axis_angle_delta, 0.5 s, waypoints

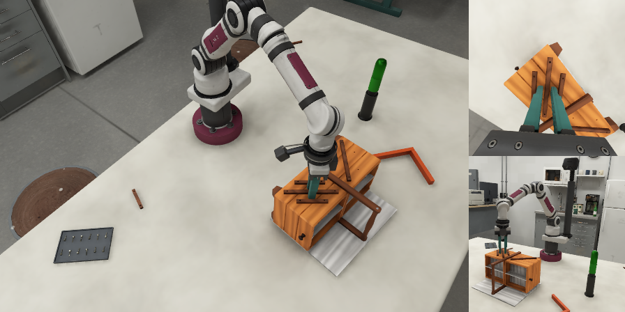R 439 -130 164, 0 0 -100, -61 79 0, 16. Camera 645 -603 921, -44 45 -78, 77 64 -6

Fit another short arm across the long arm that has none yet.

position: -0.3 -0.7 2.0; rotation: -0.62 -0.78 -0.06 0.6; gripper: 3.0
